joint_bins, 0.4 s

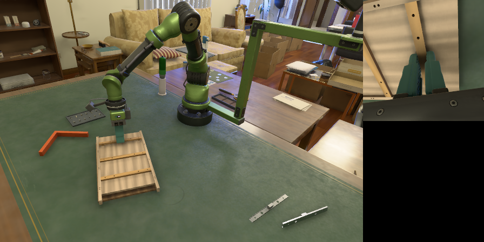R joints -30 34 -45 114 30 56 147, 392 -16 806, 6 14 -99, -42 -90 -15, 12. Camera 721 629 1331, -60 -60 -53, -73 69 5

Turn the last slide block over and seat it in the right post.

103 140 114 119 103 133 160 1
